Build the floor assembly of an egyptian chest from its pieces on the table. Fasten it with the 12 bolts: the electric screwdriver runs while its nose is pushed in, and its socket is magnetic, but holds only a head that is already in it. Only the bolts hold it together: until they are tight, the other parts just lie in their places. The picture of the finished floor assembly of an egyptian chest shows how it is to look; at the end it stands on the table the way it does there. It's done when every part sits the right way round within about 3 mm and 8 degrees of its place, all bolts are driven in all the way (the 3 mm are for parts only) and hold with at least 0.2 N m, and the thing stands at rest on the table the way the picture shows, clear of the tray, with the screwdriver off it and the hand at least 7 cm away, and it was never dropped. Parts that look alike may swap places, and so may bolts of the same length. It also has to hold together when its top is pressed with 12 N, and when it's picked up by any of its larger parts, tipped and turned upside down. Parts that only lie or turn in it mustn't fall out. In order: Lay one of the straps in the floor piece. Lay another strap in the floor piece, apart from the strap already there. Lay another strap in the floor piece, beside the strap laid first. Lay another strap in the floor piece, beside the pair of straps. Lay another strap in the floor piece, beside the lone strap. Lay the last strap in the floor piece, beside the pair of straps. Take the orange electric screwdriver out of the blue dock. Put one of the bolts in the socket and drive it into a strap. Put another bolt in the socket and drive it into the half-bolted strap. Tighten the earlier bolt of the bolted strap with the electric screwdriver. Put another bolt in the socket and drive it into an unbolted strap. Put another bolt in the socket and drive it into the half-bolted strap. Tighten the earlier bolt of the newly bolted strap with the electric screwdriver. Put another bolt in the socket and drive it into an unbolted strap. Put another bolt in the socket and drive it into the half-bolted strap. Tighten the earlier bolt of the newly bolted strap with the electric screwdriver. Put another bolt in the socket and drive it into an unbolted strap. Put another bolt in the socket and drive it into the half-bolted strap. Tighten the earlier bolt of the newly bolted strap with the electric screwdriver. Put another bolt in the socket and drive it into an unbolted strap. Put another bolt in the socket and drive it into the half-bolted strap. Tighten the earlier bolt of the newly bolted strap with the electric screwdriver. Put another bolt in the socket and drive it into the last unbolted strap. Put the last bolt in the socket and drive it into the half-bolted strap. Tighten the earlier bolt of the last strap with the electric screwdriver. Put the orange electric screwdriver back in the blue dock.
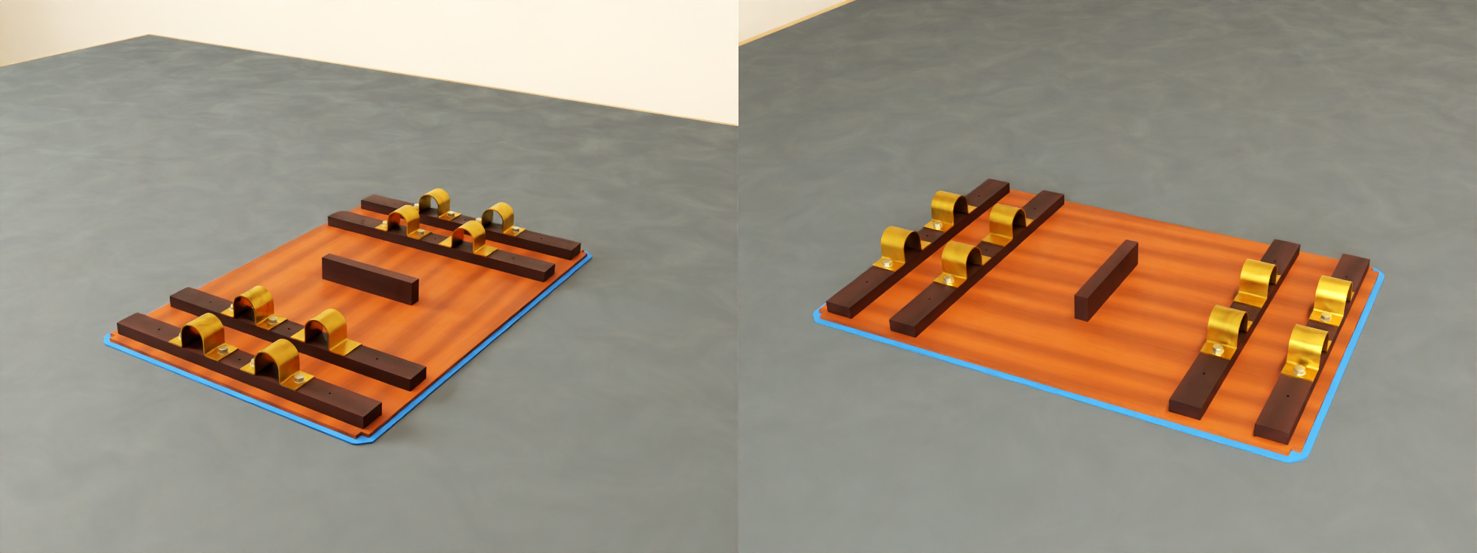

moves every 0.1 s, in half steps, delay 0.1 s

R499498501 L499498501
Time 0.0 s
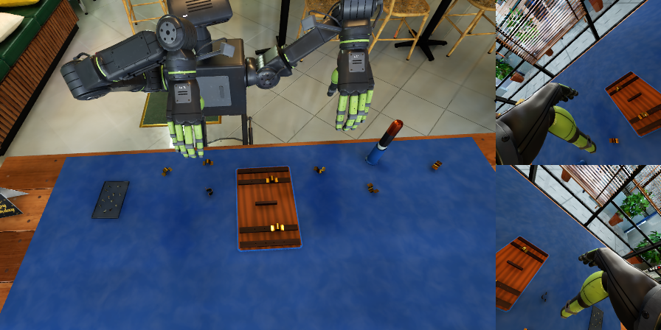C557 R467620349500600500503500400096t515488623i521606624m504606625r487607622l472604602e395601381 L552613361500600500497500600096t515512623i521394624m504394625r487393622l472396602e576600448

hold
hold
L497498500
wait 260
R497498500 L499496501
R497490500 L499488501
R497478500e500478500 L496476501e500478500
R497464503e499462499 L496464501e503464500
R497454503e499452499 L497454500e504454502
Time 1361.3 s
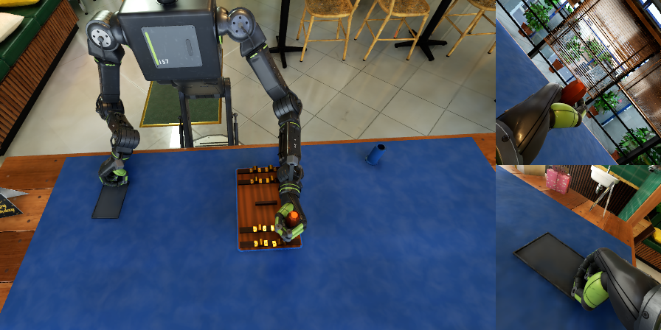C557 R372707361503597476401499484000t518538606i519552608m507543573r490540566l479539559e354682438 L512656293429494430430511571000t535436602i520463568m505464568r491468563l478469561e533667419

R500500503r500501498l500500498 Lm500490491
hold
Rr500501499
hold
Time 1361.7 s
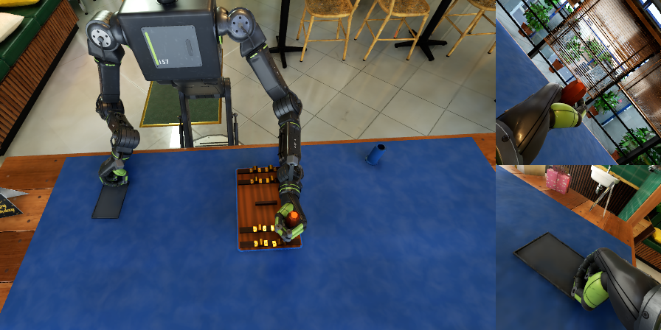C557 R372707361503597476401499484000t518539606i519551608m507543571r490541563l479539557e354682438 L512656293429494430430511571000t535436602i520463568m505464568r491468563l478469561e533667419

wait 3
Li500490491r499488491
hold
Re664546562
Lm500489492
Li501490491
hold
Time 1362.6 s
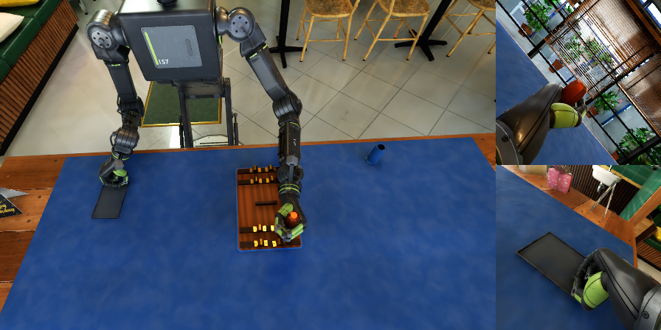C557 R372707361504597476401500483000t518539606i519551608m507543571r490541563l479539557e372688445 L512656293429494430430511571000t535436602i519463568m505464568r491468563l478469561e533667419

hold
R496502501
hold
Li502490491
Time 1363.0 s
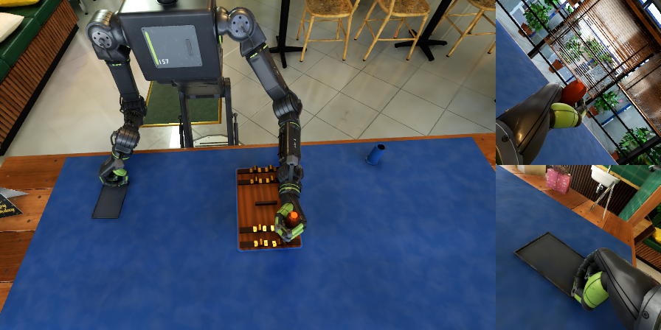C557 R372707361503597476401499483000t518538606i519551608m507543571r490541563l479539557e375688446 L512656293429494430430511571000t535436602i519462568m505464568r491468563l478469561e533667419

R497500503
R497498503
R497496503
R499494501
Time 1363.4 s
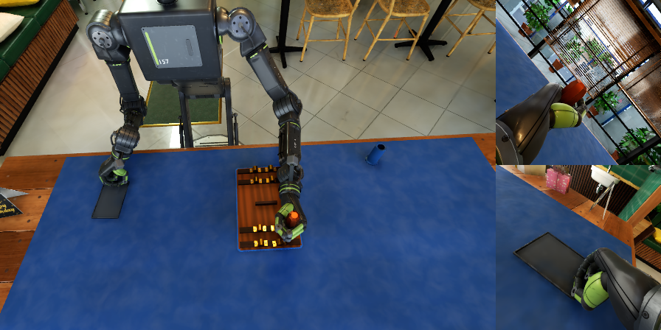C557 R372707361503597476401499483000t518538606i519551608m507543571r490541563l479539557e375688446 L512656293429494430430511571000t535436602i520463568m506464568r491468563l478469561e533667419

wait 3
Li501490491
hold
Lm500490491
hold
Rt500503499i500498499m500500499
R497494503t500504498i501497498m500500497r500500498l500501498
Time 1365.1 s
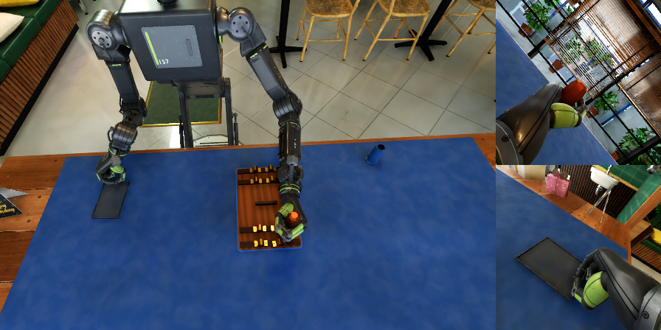C557 R372702361503597476401499483000t518539607i520551608m507545564r490542557l478542552e375688444 L512656293429494430430511571000t535436602i520463568m506464568r491468563l478469561e533667419

hold
Rt501504497
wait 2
Lm500489492
hold
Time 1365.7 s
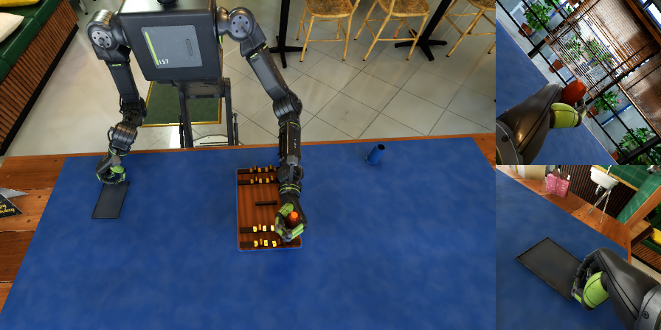C557 R372702361503597476401499483000t518539606i520551608m507544564r490543557l478541552e375688444 L512656293429494430430511571000t535436602i520463568m506464568r491468563l478469561e533667419

hold
Lr499489490
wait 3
R500496500499498499500 L497492503
R509494497499490499500 L497486503
R519490493499478499500 L494476503
R530484485497464497500 L489466505
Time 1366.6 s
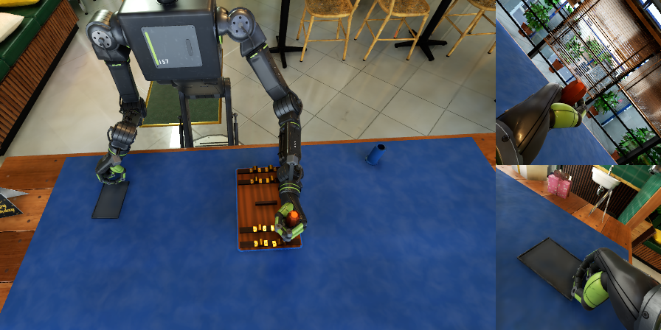C557 R373701360505597475402500478000t518539606i520551608m507545564r490543557l478541552e374688444 L512654293429494430430511570000t535436602i520463568m506464568r491468563l478469561e534666419

R540478478494454497500e469496496 L476452509500502497500
R552472473490444496500e452492490 L461440515
R559470472489438491500 L446432518m499490491l500490486
R563470470486438486500 L433430522499502496500
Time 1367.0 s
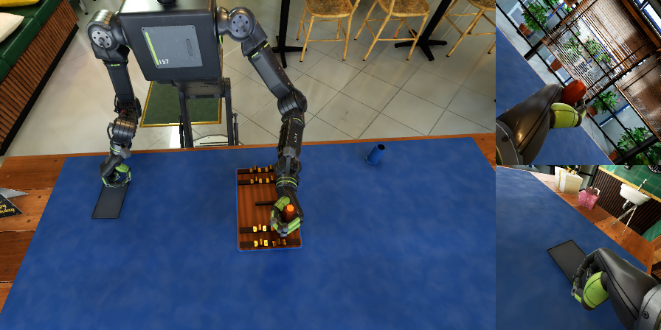C557 R382697355515596475414500449000t518539606i520551608m507545564r490543557l478541552e368687443 L507646295428495431430511571000t535436602i520463568m506464568r491468563l478469561e538663418

R566468468484440480500e466490491 L423430526
R567468463481442474500 L420430529499502496500
R569470462480446470500 L417432529
R569470465480452461500 L417434529500502497500
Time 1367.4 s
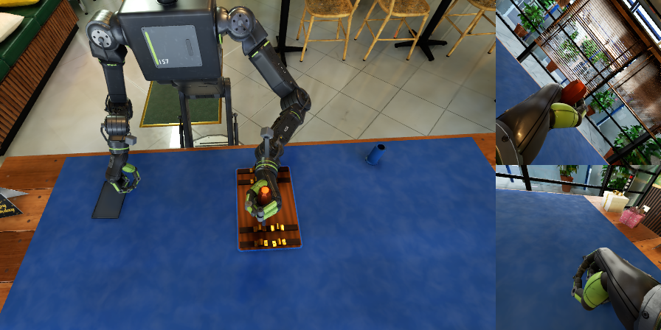C557 R400690347542588477449502414000t518539606i520551608m507545564r490543557l478541552e360684440 L490629301428495431431513571000t535436602i520463568m505464567r491468563l478469561e539659414

R567470466481458454500e468486481 L417436529499502496500i500490491m500489492r498488491
R566472465483464447500 L417440529499502496500
R563474465484470443500 L413444530497504497500
R563476465487476440500 L411446532e457494458
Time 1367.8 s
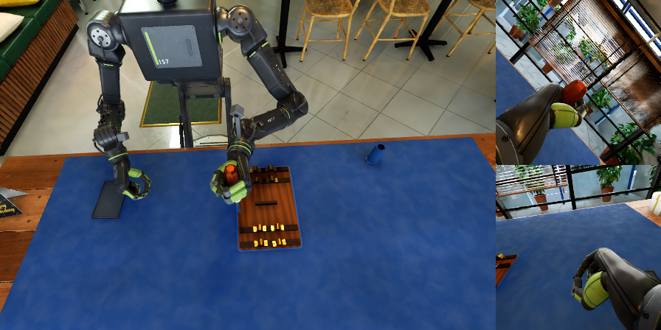C557 R414685341570569484475502403000t518539606i520551608m507545564r490543557l478541552e356683436 L474618306427496432432515572000t535436602i519463568m505464568r491468563l478469561e535658409

R563478468489480439500 L411448532499502496500i501490491
R562480469490486435500 L409452532499502496500e446490455
R556482469492492436500 L407456533499502496500r499488491
R549488473496494443500 L407460533e433492462
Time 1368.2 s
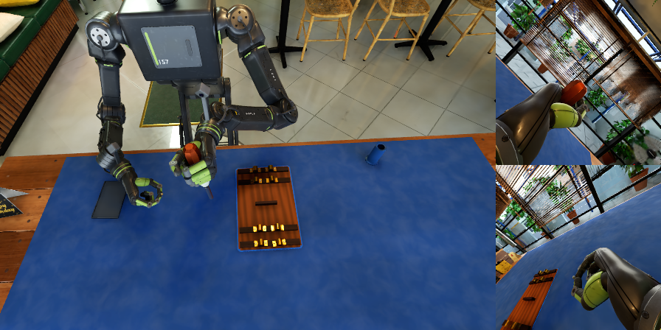C557 R429679334595530493492501400000t518539606i520551608m507545564r490543557l478541552e359682431 L454608312426496433434517573000t535436602i519463568m505464568r491468563l478469561e524657400

R539490480495496455500e558508486 L406466534500502497500
R524492488498500469500 L406472534497504497500i502490491
R514494495499500482500e523504492 L411476535e430492476
R507496499 L421480531499502496500
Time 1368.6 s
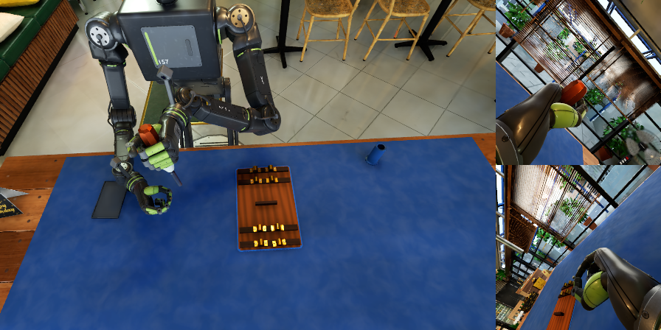C557 R438675329600495495495501400000t518539606i520551608m507545564r490543557l478541552e371684428 L432601320424496435436520574000t535436602i520463568m505464568r491468563l478469561e505655391

Re493496493 L437486524
L457490516
L476494509
L490496507
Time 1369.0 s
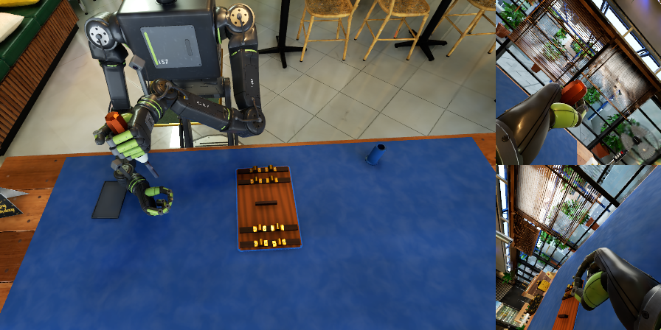C557 R438675329600493496496501400000t518539606i520551608m507545564r490543557l478541552e370684427 L419598324424497435436521574000t535436602i520463568m505464568r491468563l478469561e496654389

L498496504
hold
hold
hold
hold
hold
hold
hold
Li501490491
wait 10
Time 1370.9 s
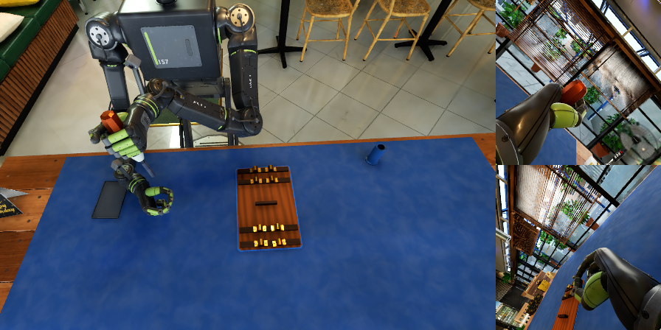C557 R438675329600493496496501400000t518539606i520551608m507545564r490543557l478541552e370684427 L418598324424497435436521574000t535436602i520463568m505464568r491468563l478469561e495654389

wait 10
L503502503
L506514503500500500500e511508506
L510532502500500503500
L516550499501500504500e522532526
L518562499501502504500
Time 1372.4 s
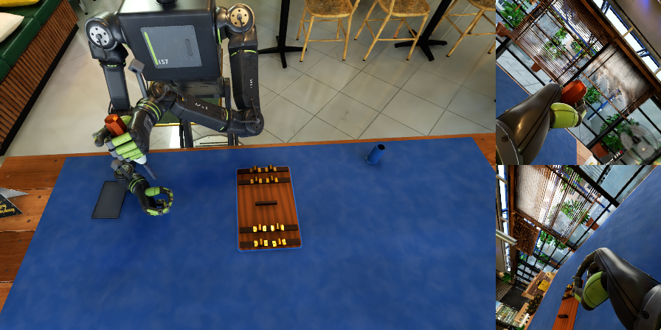C557 R438675329600493496496501400000t518539606i520551608m507545564r490543557l478541552e370684427 L419602324424496435436520574000t535436602i520463568m505464568r491468563l478469561e497657391

L520568500500502506500i501489492e527540537
L518568499500500506500
L513562499500500503500e518530533
L508550500501500501500
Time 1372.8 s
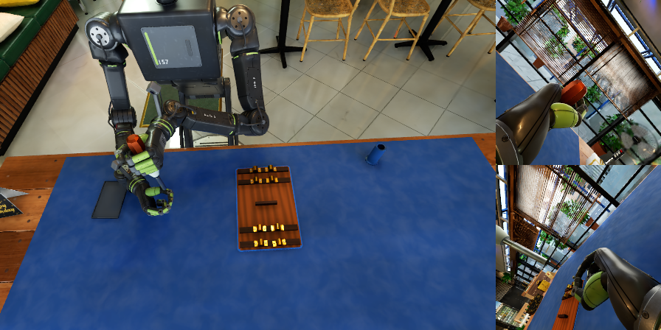C557 R438675329600493496496501400000t518539606i520551608m507545564r490543557l478541552e370684427 L423618323424492436436517575000t535436602i520462568m505464568r491468563l478469561e503667401

L504538499
L503524500500500500500
L501512501i501490491
L501506501
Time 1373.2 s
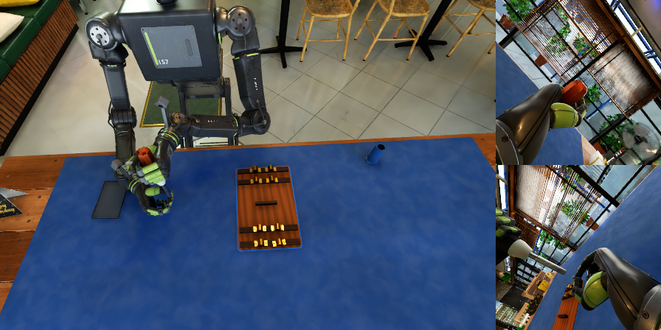C557 R438675329600493496496501400000t518539606i520551608m507545564r490543557l478541552e370684427 L424626323424491436436516575000t535436602i520462568m505464568r491468563l478469561e503670404

L501502501
hold
hold
hold
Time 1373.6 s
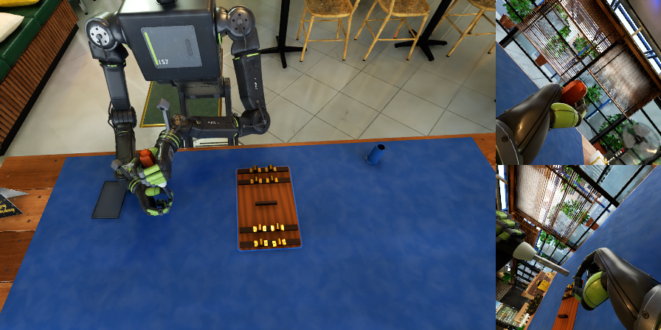C557 R438675329600493496496501400000t518539606i520551608m507545564r490543557l478541552e370684427 L424627323424491436436516575000t535436602i520463568m506464568r491468563l478469561e503671405

hold
hold
Lm500489492
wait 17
Ll499490486
hold
hold
hold
hold
Ll500490486
Rt501504498 Lr498488491
L501498501
L503500503501500501500e504498499
L504502502
L504502502501500501500
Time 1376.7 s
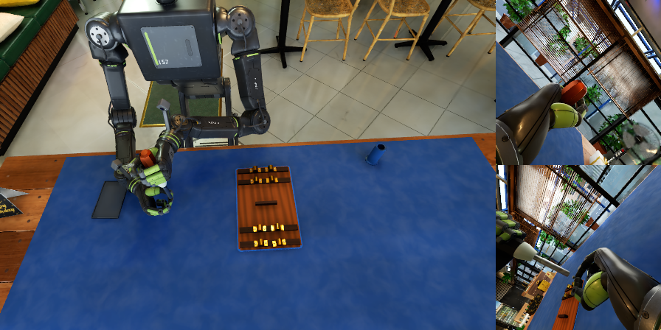C557 R438675329600493496496501400000t518539606i520551608m507545564r490543557l478541552e370684427 L425628323424490436435515575000t535436602i520463568m506464568r490468563l478469561e504671405

L504504502
hold
L501500501500500500500
L500500503
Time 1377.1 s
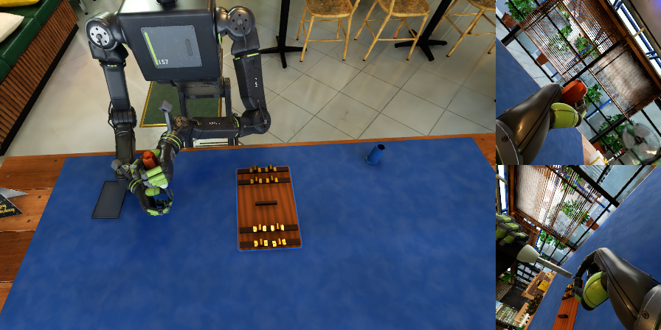C557 R438675329600493496496501400000t518539606i520551608m507545564r490543557l478541552e370684427 L425629323424490436435514575000t535436602i520463568m506464568r490468563l478469561e504671406

Lr499488491
hold
hold
hold
Li502490491
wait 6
Li501490491
hold
hold
L501498501
hold
L501500501
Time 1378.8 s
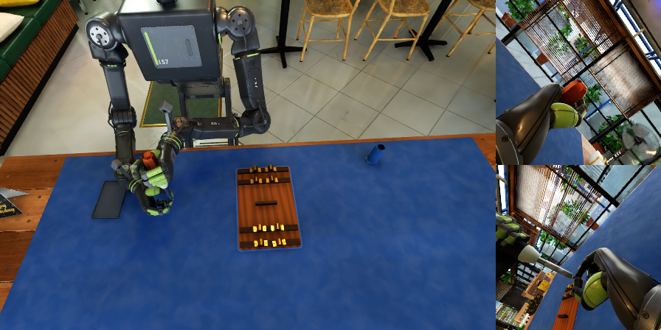C557 R438675329600493496496501400000t518539606i520551608m507545564r490543557l478541552e370684427 L425630323424489436435514575000t535436602i520463568m506464568r491468563l478469561e504672407

hold
L500500503501502499500
L500498503501504499500l500490486
L501498504500506500500
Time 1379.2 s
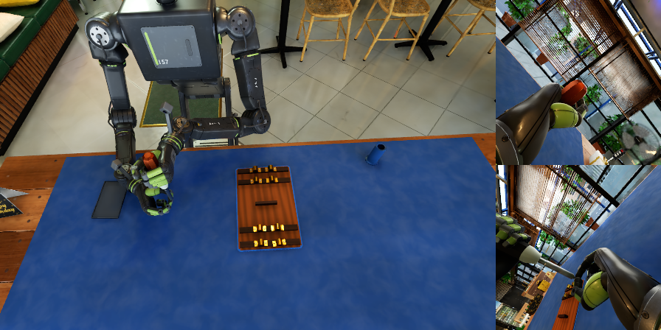C557 R438675329600493496496501400000t518539606i520551608m507545564r490543557l478541552e370684427 L425630323424490436436514575000t535436602i520463568m506464568r491468563l478469561e504672407

L500496506499506499500m499490491
L500498506500506497500
R500496503
L498496504501502499500i501489492
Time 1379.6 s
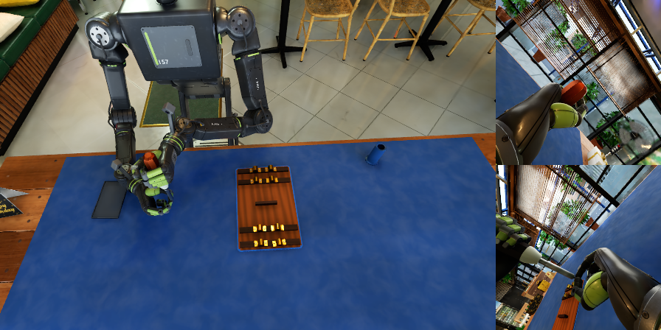C557 R438675329600493496496501400000t518539606i520551608m507545564r490543557l478541552e370684427 L425630323421490440439515578000t535436602i520463568m505464567r491468563l478469561e506671407

L498496504500500500500m500489492
L499496501500496500500
L501498499501494499500
L501496499501494499500e493498496
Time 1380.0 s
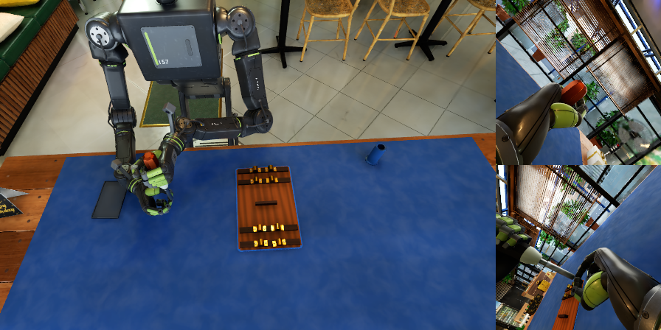C557 R438675329600493496496501400000t519539606i520551608m507545564r490543557l478541552e370684427 L425630323421489439438514577000t535436602i520462568m505464568r491468563l478469561e505672407

L503496497501492499500
L503496497500492500500
L504498499500492500500
L503498500501492499500i501490491
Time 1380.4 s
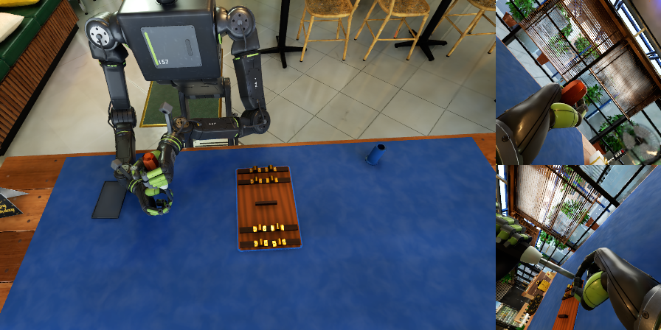C557 R438675329600493495496501400000t519539606i520551608m507545564r490543557l478541552e370684427 L425630322425489435434514574000t535436602i520462568m505464568r491468563l478469561e502672407

L504498502500494497500
L503498503499496499500
hold
R501498501t499504498i500496497 L498498504500502500500
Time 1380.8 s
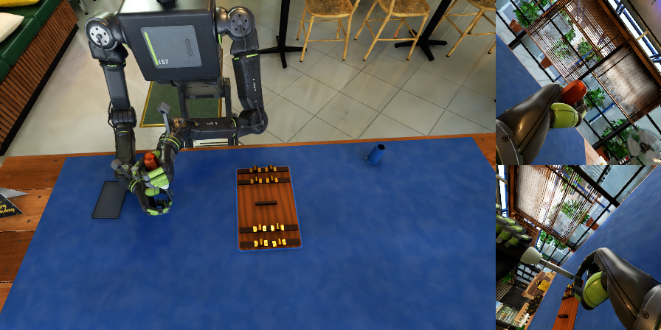C557 R438675329600493496496501400000t519540606i520551608m507545564r490543557l478541552e370684427 L426630322428489432431514571000t535436602i520463568m505464568r491468563l478469561e501673407

L497496506501506499500
Ri501496497 L496496504501506499500
L497496503500506500500e513492493
L498498504500508500500
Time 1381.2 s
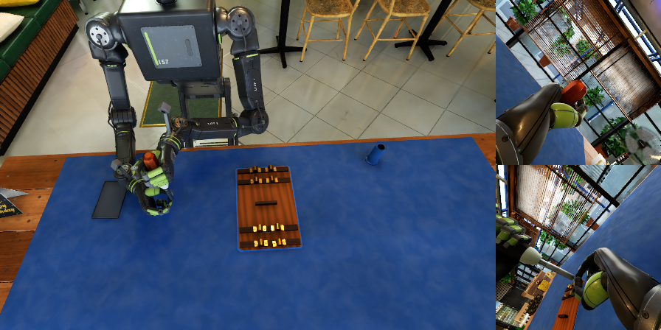C557 R438675329600493496496501400000t518540606i519551608m507544564r490543557l478541552e370684427 L425630322426490434433514573000t535436602i520463568m505464568r491468563l478469561e502672407

L498496504500512500500
Rt500503499 L498496507500516500500
Rm500500501 L498496507500512500500
hold
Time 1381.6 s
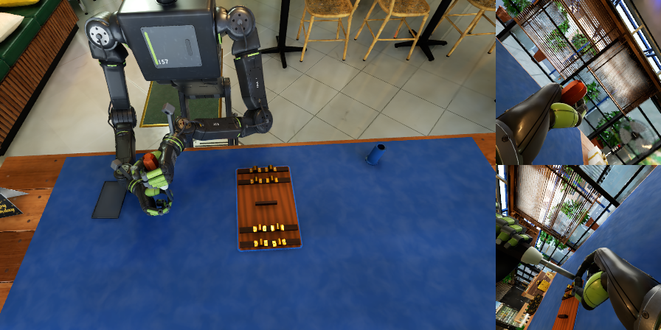C557 R438675329600493496496501400000t518540606i519551608m507544564r490543557l478541552e370684427 L425631323420490441440514579000t535436602i520463568m505464568r491468563l478469561e507671407

Rr500500501l501500501 L503496500500492500500
L504496496500482500500
L504496496501478501500
Rr500500499 L504496496501478501500e465508501
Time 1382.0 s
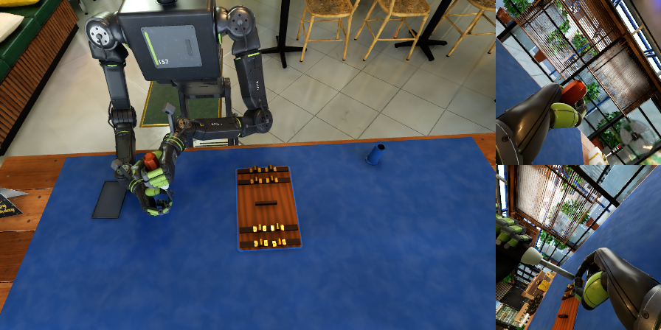C557 R438675329600493496496501400000t518540606i519551608m507544565r490543558l478541552e370684427 L425631323423490437436514576000t535436602i520463568m505464568r491468563l478469561e504672407

Rt500504498l500500499 L501498499m500489492
Rm500500499 L499498501500502500500
L498496504500510500500
Rt500503499 L498494507500512500500
